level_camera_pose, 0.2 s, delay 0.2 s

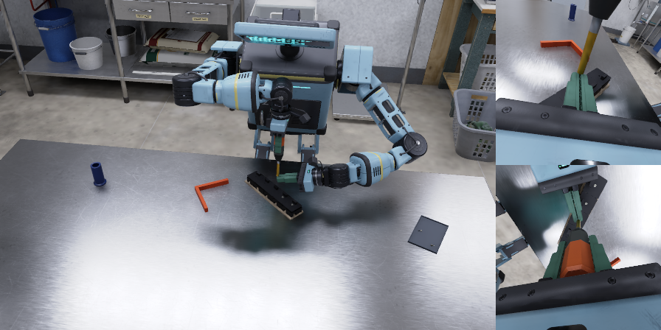R 106 898 1263, 0 100 -1, -23 -1 -97, 33. L 117 1038 1259, -95 24 22, 23 0 97, 1. Base. Camera 1133, 0 61 79, 100 0 0
R527724566500600499477499403033 L529759565405524522523500597001 B500500500

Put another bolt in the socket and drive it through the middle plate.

R527724566500600500477500403000 L529760565405524522523500597033
